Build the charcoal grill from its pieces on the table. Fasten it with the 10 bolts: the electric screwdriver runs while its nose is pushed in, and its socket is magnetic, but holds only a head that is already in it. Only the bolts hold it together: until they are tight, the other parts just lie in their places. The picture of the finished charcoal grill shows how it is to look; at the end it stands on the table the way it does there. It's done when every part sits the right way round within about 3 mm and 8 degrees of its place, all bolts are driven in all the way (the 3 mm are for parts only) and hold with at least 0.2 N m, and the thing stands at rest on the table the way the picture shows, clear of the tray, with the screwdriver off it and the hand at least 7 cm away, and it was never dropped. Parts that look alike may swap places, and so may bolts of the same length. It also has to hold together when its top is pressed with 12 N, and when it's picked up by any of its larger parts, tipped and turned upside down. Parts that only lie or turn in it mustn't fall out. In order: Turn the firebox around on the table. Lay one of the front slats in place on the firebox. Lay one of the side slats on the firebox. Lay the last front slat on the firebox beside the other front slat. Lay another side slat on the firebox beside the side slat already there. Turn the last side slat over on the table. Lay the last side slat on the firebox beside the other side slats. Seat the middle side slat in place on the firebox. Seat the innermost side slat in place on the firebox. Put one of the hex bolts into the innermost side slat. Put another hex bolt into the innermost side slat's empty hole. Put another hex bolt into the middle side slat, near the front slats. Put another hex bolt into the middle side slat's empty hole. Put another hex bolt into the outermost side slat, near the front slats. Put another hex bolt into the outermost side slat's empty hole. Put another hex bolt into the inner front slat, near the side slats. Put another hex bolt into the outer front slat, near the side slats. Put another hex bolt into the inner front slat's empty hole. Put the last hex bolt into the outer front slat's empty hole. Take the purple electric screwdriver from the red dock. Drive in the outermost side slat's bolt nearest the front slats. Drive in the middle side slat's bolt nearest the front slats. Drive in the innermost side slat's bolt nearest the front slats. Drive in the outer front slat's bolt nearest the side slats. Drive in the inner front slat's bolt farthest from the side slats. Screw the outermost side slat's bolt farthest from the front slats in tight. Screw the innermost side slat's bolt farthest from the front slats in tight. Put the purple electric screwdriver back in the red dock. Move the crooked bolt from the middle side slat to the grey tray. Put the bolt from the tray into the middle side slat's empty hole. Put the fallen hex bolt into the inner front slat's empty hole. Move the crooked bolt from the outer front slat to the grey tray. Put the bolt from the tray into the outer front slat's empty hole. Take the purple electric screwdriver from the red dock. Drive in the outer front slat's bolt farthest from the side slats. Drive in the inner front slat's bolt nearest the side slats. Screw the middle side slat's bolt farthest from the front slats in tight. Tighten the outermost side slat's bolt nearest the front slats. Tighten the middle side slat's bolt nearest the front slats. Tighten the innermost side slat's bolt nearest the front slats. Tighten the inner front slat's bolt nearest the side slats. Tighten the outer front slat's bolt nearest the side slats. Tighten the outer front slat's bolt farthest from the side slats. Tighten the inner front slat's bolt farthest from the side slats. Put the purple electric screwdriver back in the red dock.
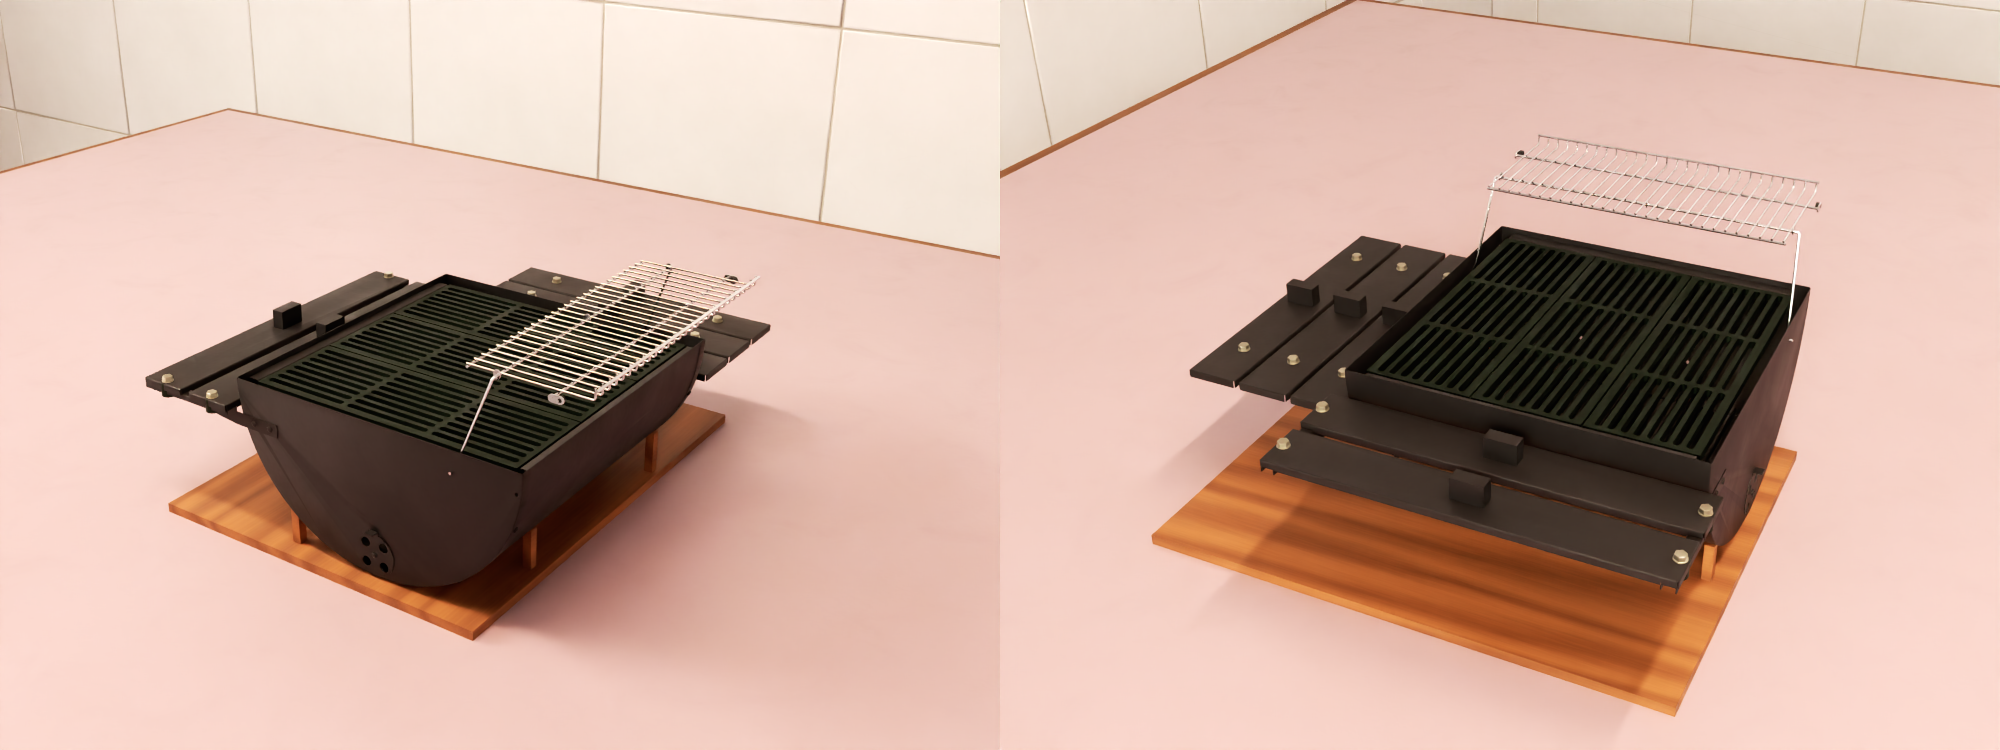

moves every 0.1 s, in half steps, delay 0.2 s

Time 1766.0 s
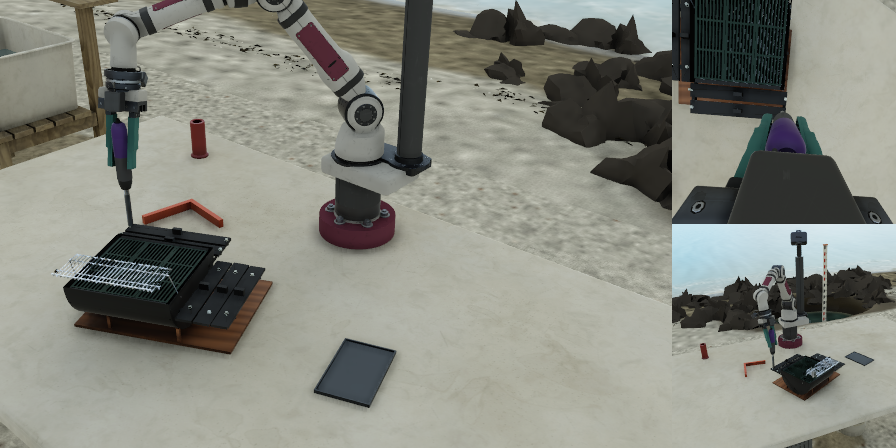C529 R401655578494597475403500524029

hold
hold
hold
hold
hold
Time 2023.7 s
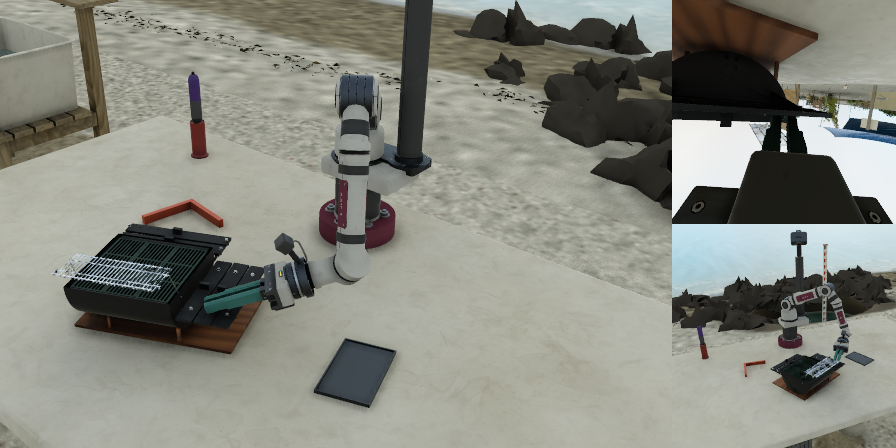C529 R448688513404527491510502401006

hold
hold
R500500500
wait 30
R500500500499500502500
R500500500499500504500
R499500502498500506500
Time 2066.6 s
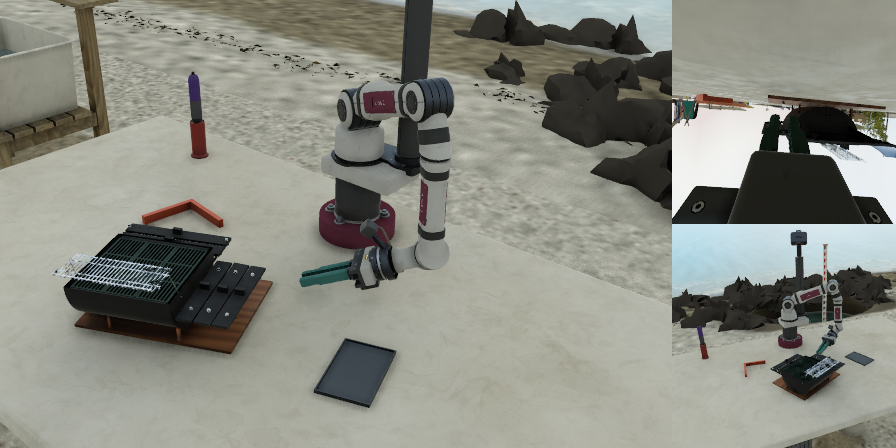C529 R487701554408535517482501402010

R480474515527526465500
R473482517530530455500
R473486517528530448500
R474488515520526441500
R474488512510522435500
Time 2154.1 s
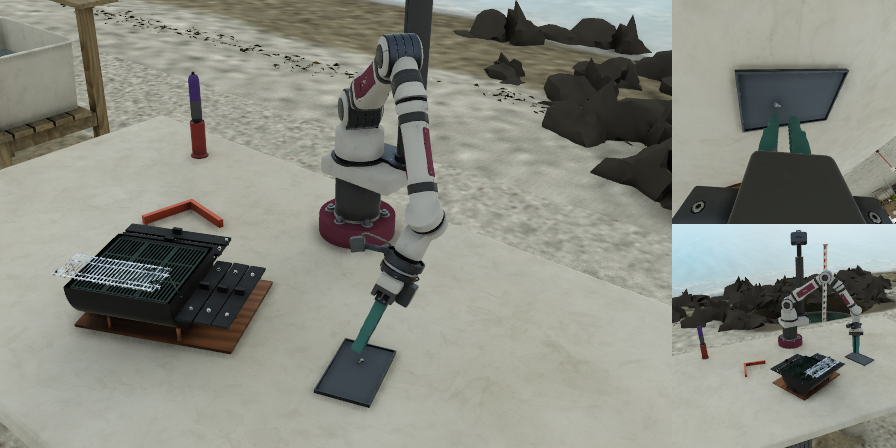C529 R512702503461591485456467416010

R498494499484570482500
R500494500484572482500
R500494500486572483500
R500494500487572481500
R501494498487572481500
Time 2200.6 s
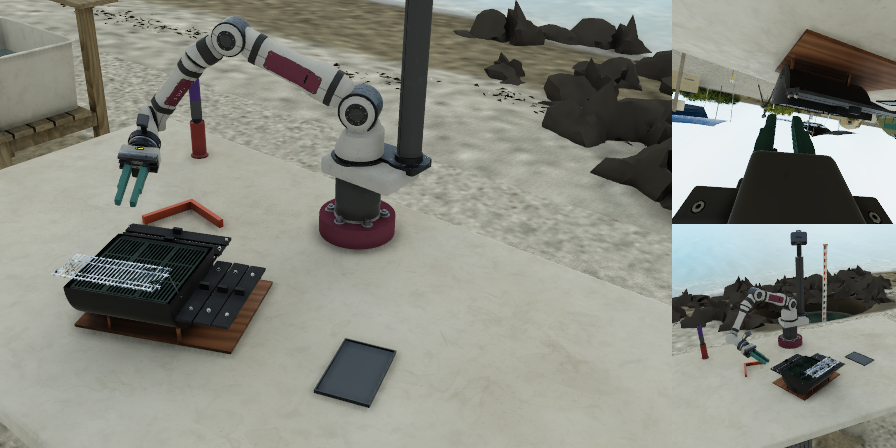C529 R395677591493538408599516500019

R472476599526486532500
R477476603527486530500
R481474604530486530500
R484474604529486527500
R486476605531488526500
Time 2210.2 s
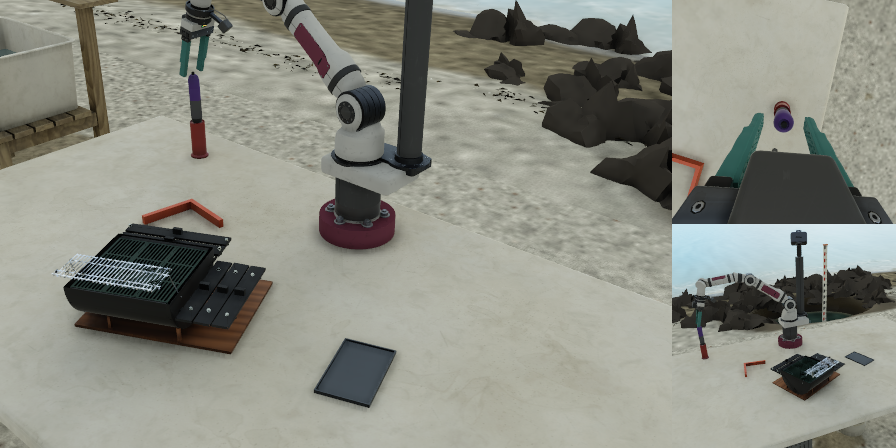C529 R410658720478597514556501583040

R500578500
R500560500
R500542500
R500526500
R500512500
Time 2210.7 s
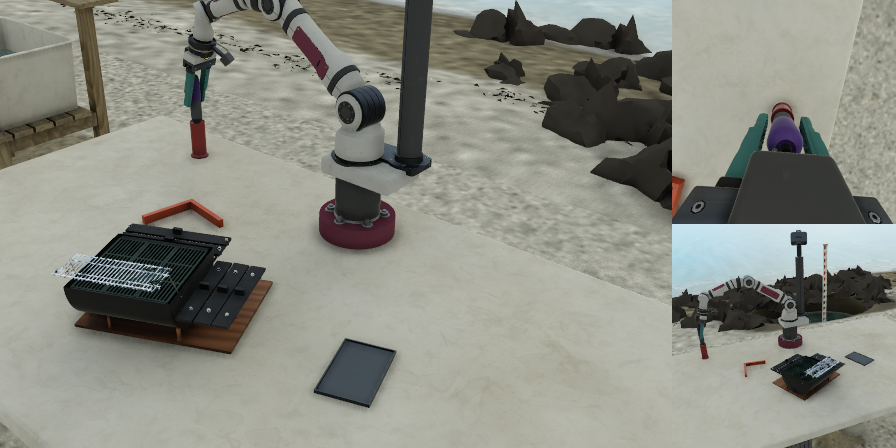C529 R410676720478597514556501583040

hold
hold
R500498500500500500460
hold
hold
hold
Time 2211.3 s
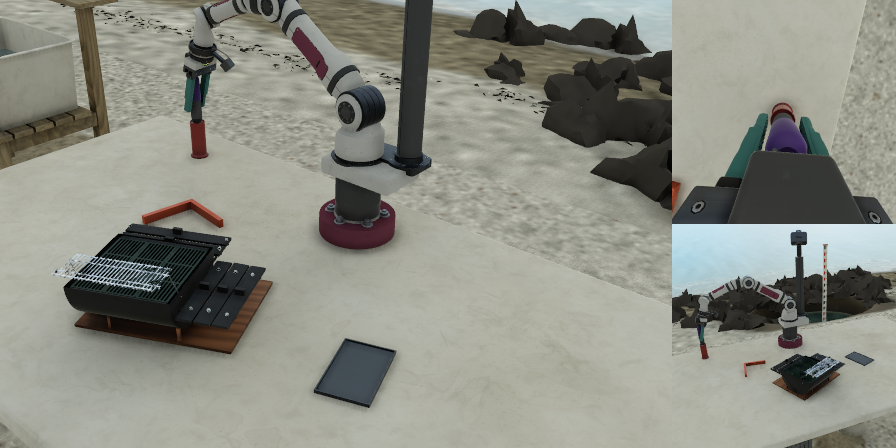C529 R410678720478597514556501583039

R500500500
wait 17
R500496500
R500484500
R500468500
R500446500
R499432502
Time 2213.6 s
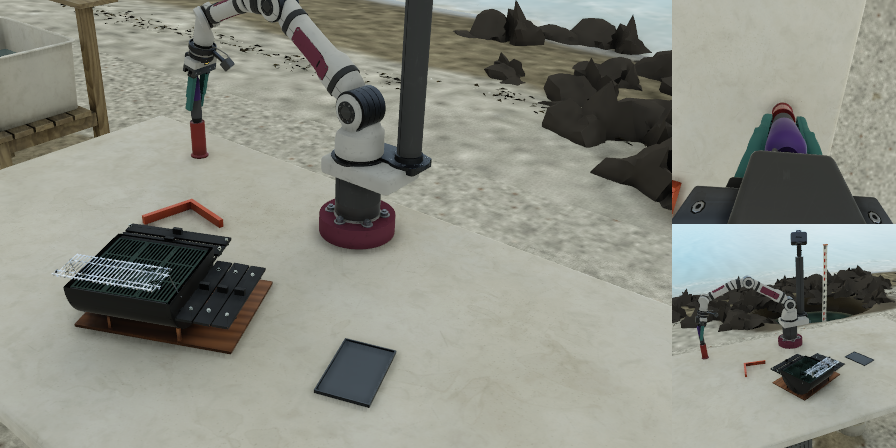C529 R410675720478597514556501583029

R499422502
R500418500
R501418498
R502426486
R503448453
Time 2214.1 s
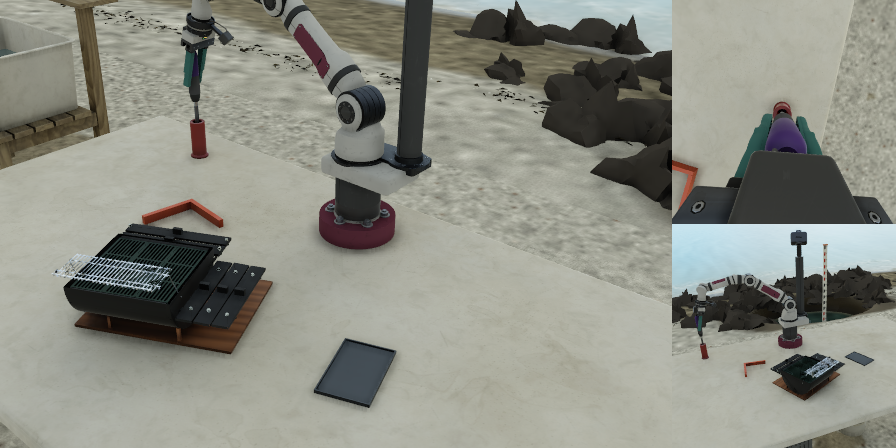C529 R410657720478597514556501583029

R506470424
R508484415
R508490421
R506494440
R503496459
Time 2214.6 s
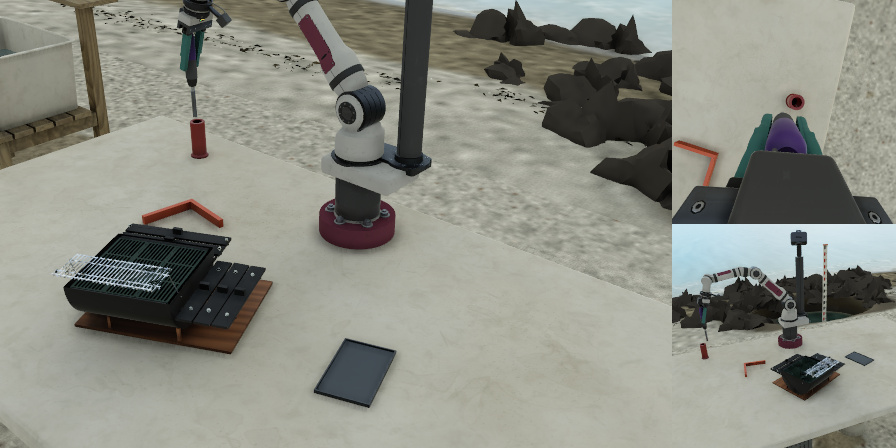C529 R411647705477596514556501583029

R503498481
R501498493
hold
hold
hold
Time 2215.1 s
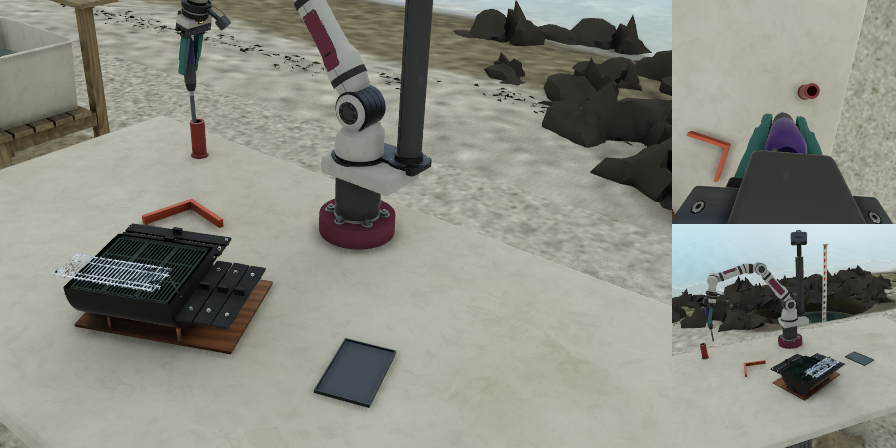C529 R412646697478597514556501583029

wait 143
R499498492500496500500
R496498473500488500500
R493496450498478499500
R491494423500466497500
R488494404500456497500
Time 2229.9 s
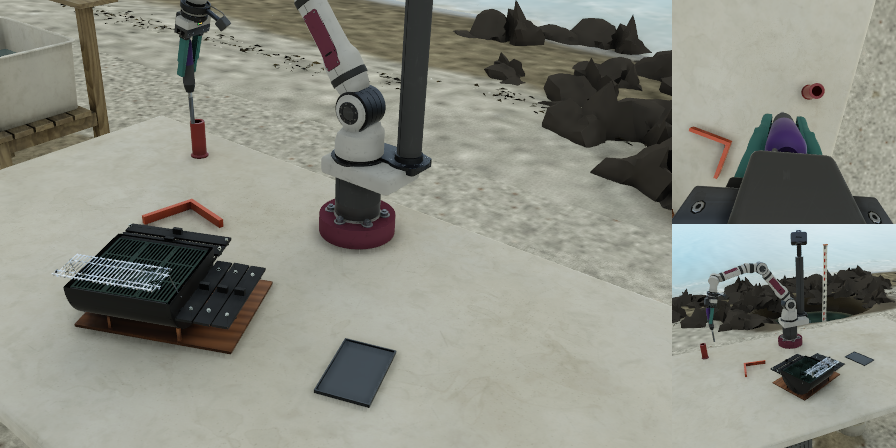C529 R411646692477597512548501587029

R486496395498452496500
R487496393497450497500
R488494389497450497500
R488494389497450497500
R489494392498450499500
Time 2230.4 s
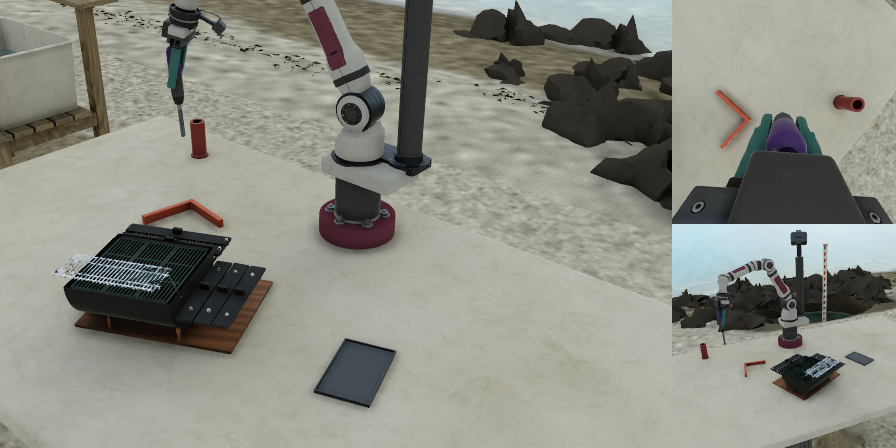C529 R408645665476597502508500600029

R486494392498450499500
R486494392498450499500
R489494392498448499500
R489492392497448500500
R487492390497450500500
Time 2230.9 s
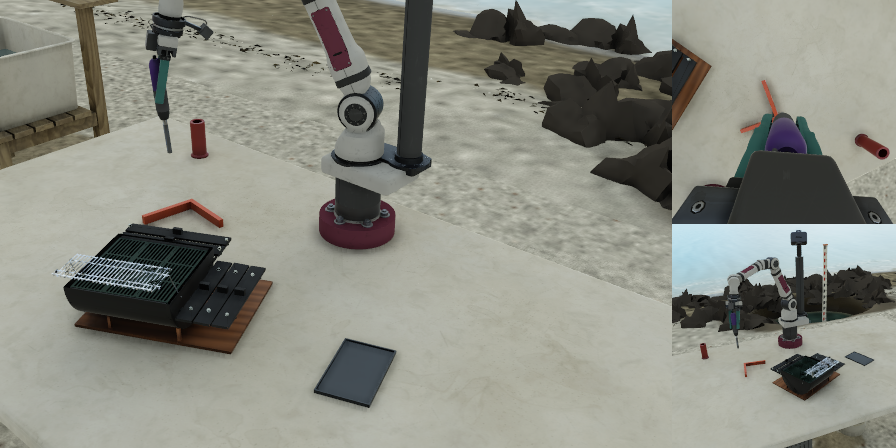C529 R406644636480598492463500593029

R487494390497450500500
R487494390496450502500
R487494390496450502500
R487492393496450502500
R487492393496448502500
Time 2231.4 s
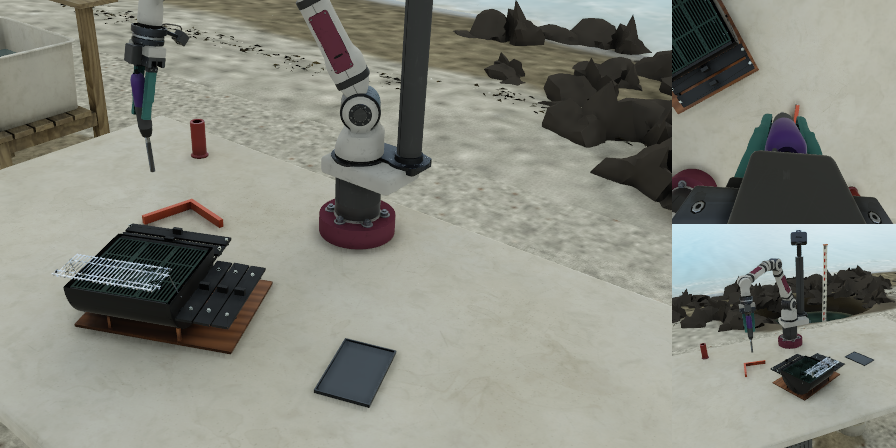C529 R403642608486597483426501567029

R487494393496450502500
R486498398496452502500
R491504417496462502500
R495512449496476502500
R498514475496488502500
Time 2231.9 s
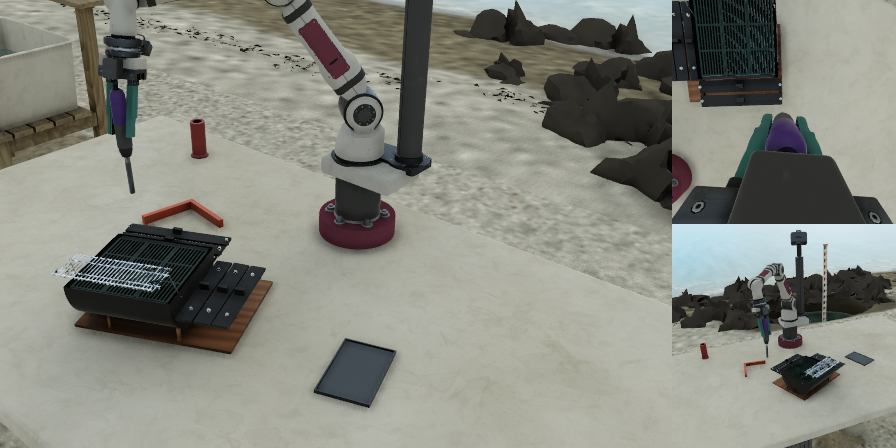C529 R400642582494597476404501530029

hold
R498500499
hold
hold
R500498500
hold
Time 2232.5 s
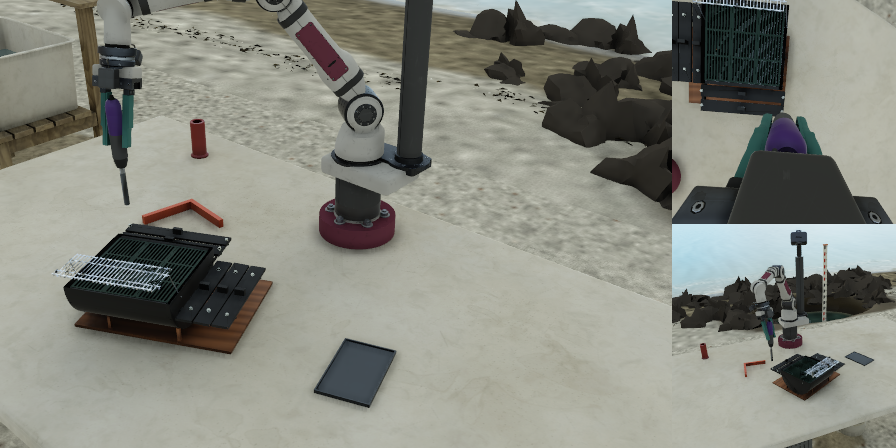C529 R400644579495596474403501525029

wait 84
R500506500
R500516500503500500500
R501524498
R503528497
R501528498
R500526500
R500520500
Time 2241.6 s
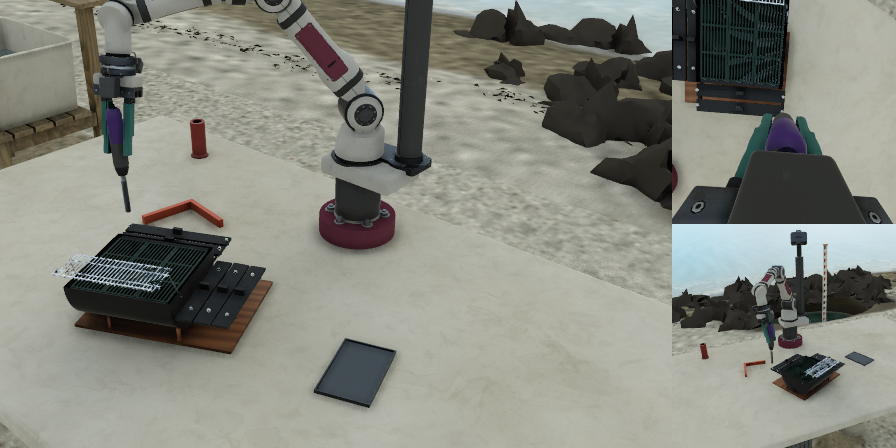C529 R400649578495597475403501525029

R501514498
R500508500
R500504500
hold
hold
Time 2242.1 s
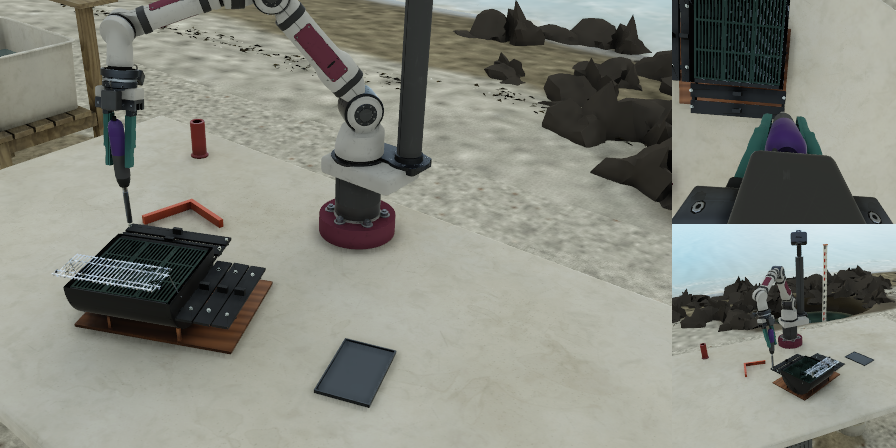C529 R400654578495597475403501525029

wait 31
R500498500498500499500
R500498500497500497500
R499498502
R499498502
R497498503
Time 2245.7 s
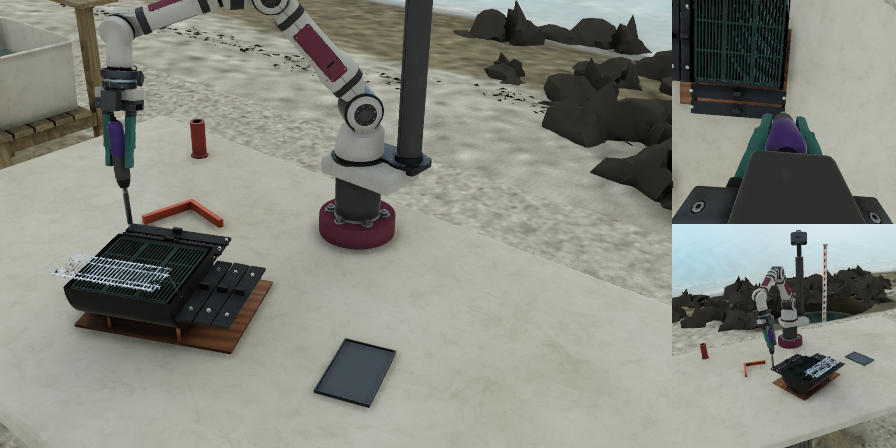C529 R400655578496597474403502524029

hold
hold
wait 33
R500500500
R500504500
R500506500
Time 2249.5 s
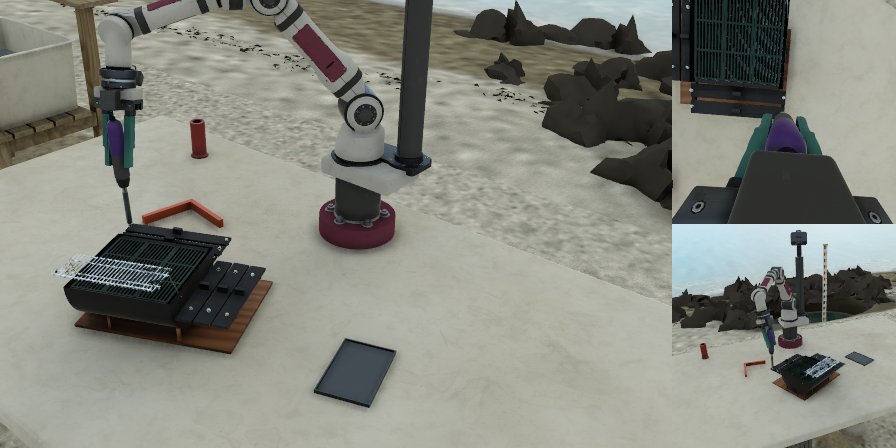C529 R399655579496596474403502525029

R500506500
R500506500
R500506500
R500506500
hold
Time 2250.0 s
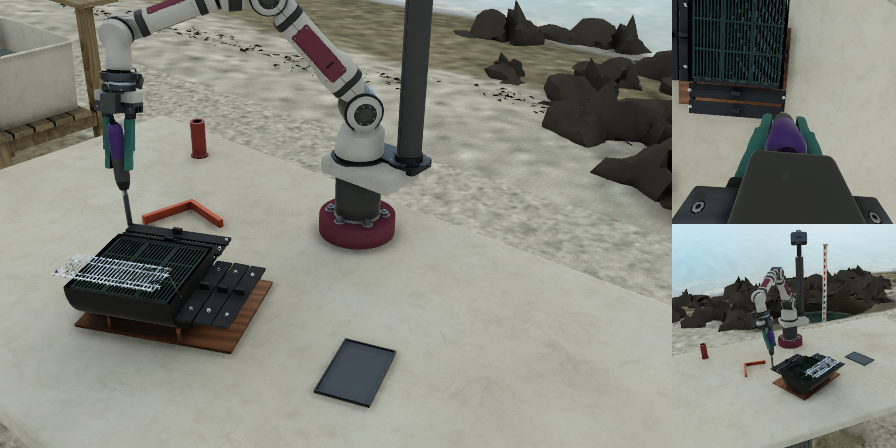C529 R399656579496597474403503525029

hold
hold
hold
R502504501
hold
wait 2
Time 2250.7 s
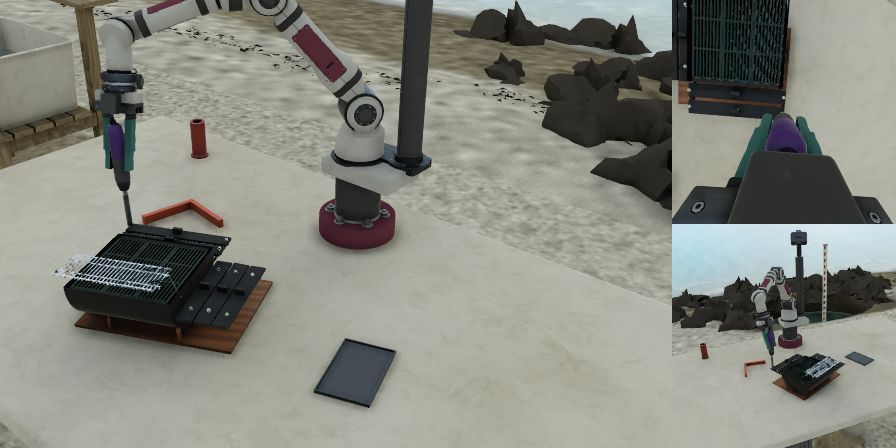C529 R399656579496596474403502525029

hold
hold
R500502500
R500500500
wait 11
R500504500
R500506500
R500508500
R502510501
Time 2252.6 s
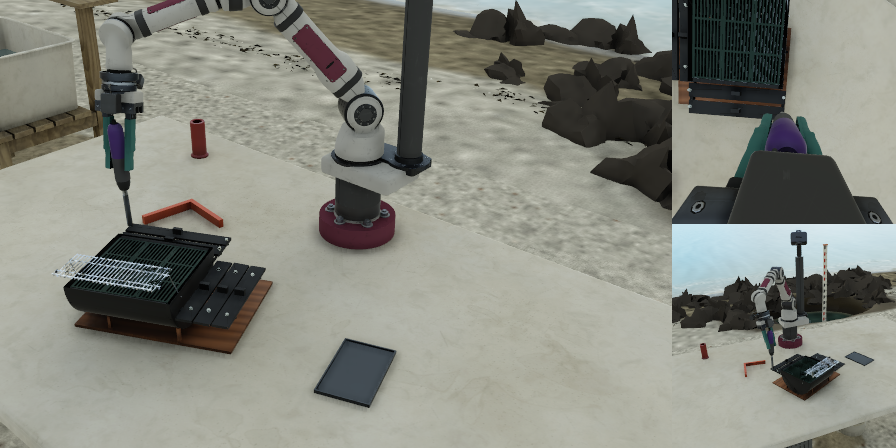C529 R399656579496596474403502525029

hold
hold
hold
hold
hold
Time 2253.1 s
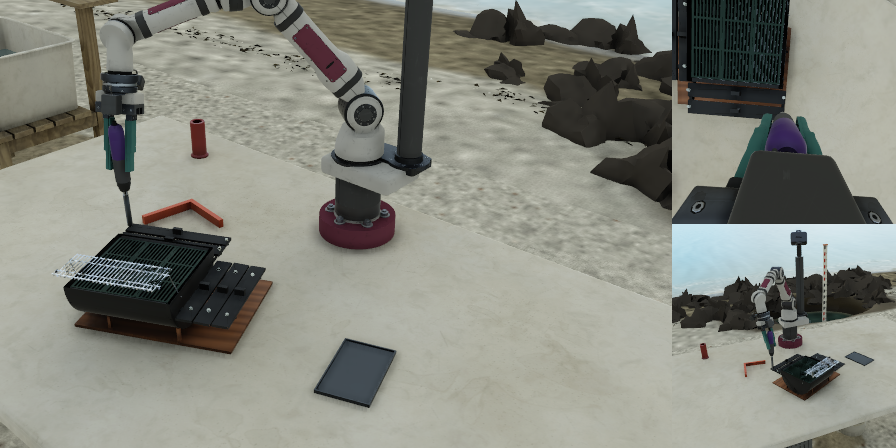C529 R400657579496596474403502525029

hold
hold
hold
hold
hold
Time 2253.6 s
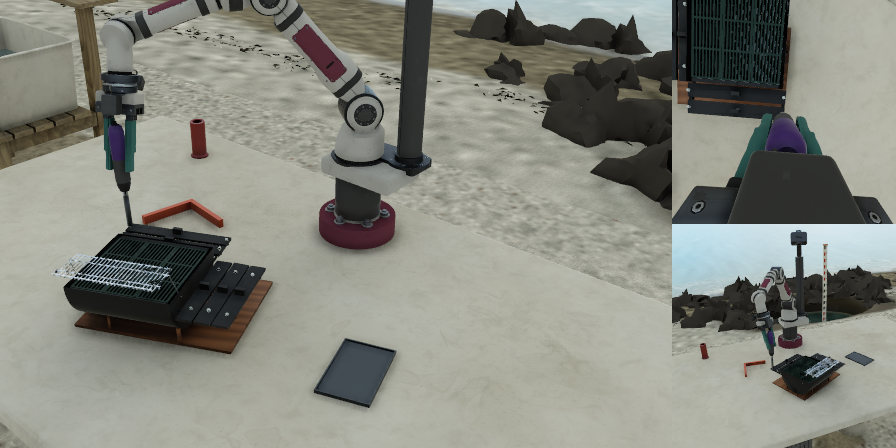C529 R399657579496596474403502525029

R500502500
R500498500
hold
hold
hold
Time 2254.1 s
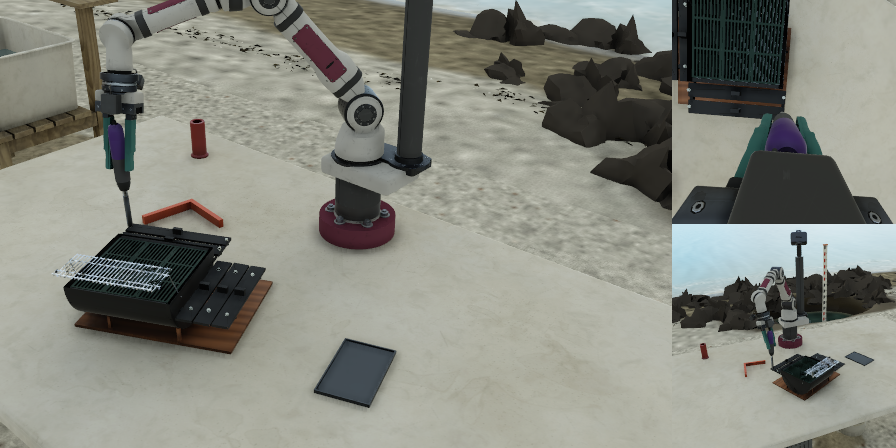C529 R399656579496596474403502525029

hold
hold
hold
hold
hold
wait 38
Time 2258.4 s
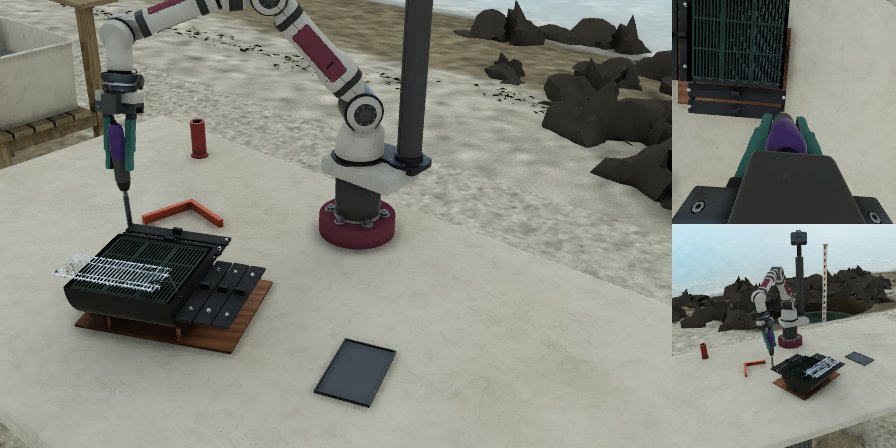C529 R399656579496596474403502525029

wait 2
R500494500
R500482500
R503462497
R508446494
R527446486
R553458474
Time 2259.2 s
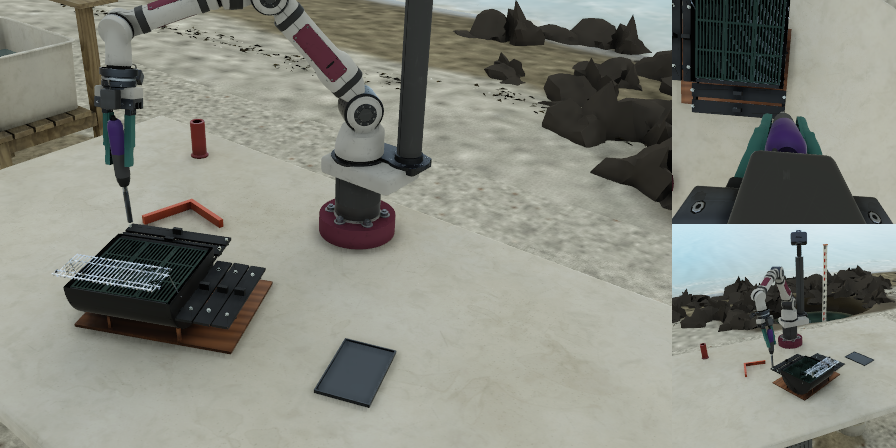C529 R400653579496597474403502525029

R574474468500500500500
R585488464
R589498459
R589500459
R591498459
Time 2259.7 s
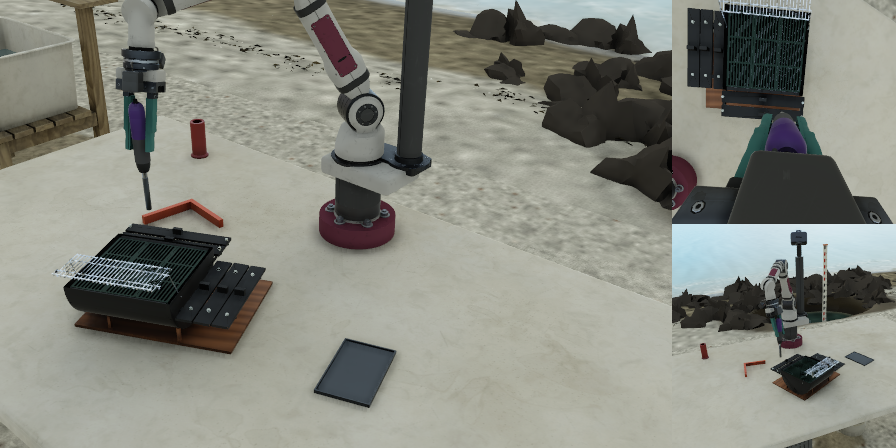C529 R417644571494596474403501525029

R591498459500500500500
R587498461
R579500464
R564500473
R544502482
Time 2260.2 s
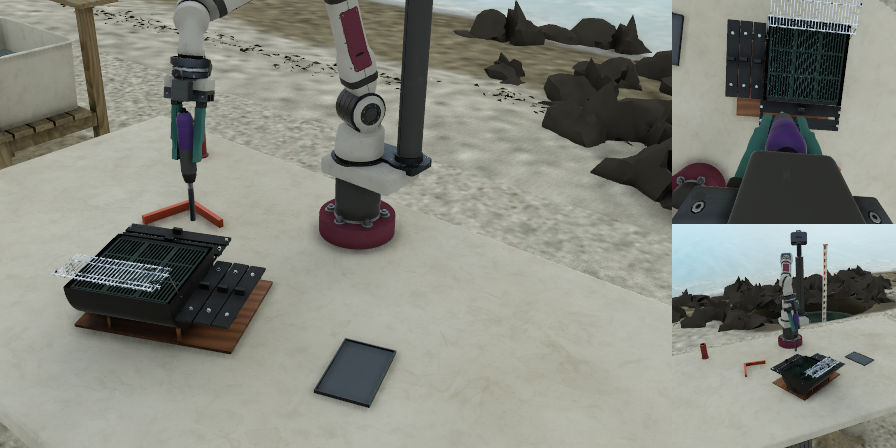C529 R440644561493597475403500525028

R522502489
hold
hold
hold
hold
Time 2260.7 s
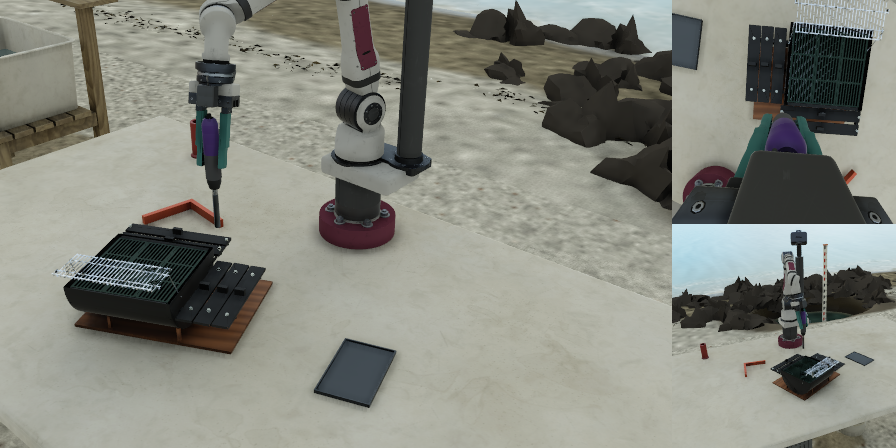C529 R447644557495597474403501525029

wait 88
R502502501
R502510501497500500500
R500518500
R500524503
R502528504
R502528504
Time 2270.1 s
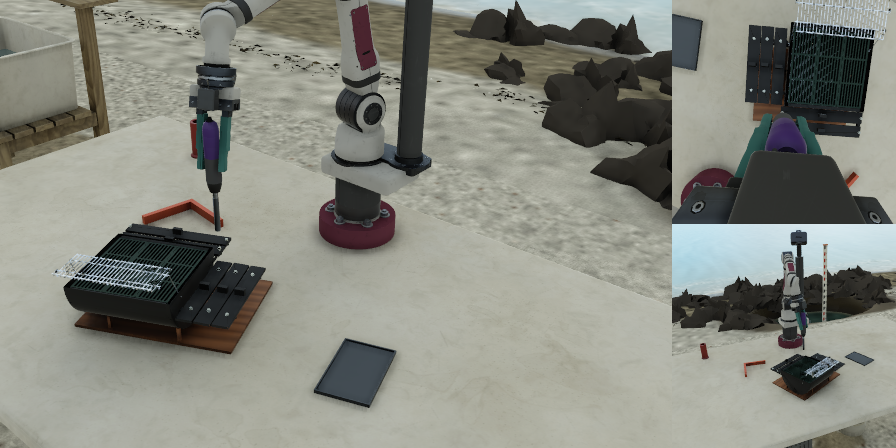C529 R447647557494596473403501525029

R500524503
R500516500
R500510500
R500506500
hold
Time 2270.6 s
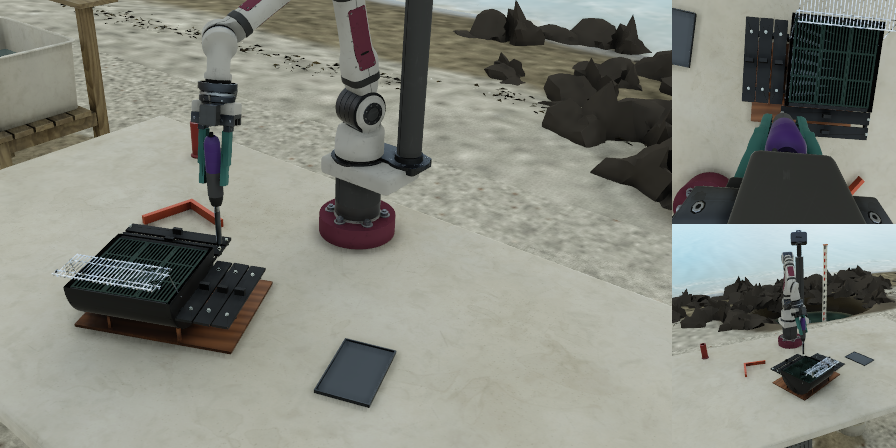C529 R448653558494596473403501525029

hold
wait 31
R500498500503500500500
hold
R500500497503500500500
R501500496
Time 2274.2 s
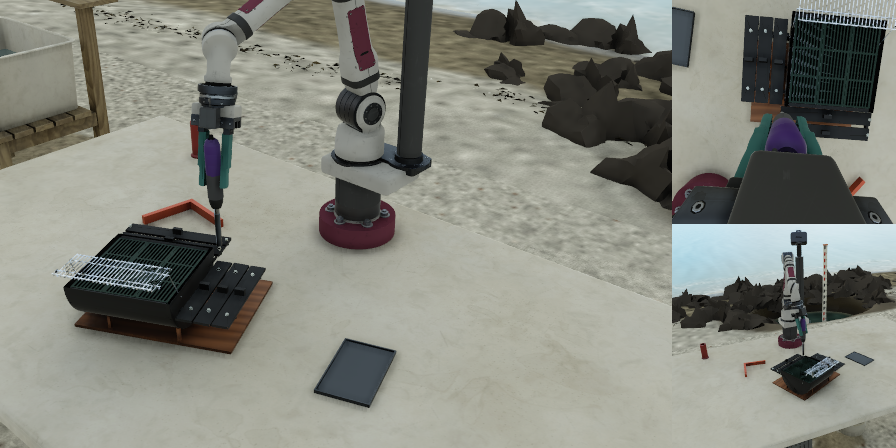C529 R448654558494597474403501525029

R499498494
hold
R500498497
hold
hold
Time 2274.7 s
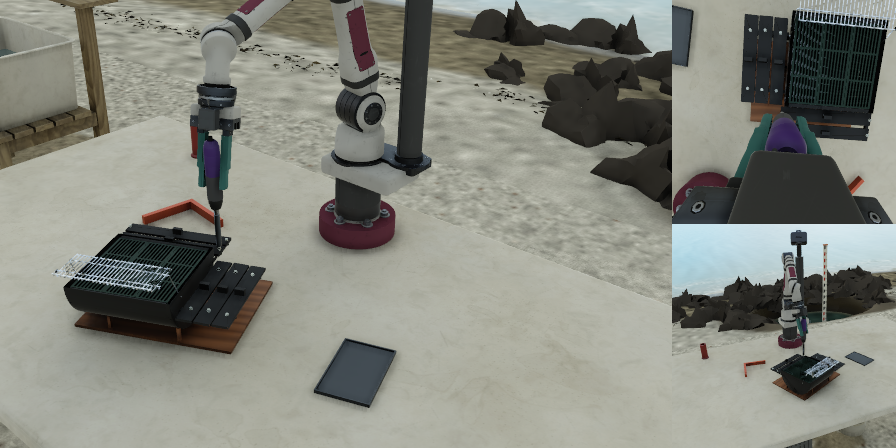C529 R447654557495597475403501525029

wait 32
R500498500497500500500
R502498501494500501500
R502498504
R501498506
hold
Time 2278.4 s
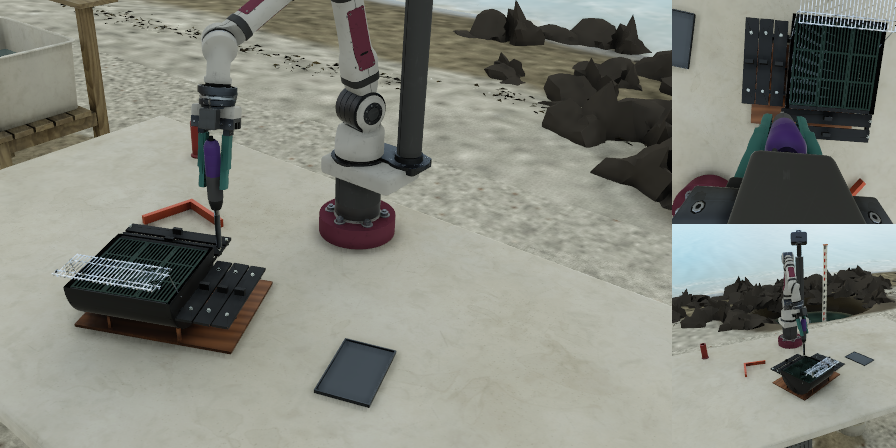C529 R448654557494596473403501525029

R500498503
hold
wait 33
R499500502
R499502502
R500504500
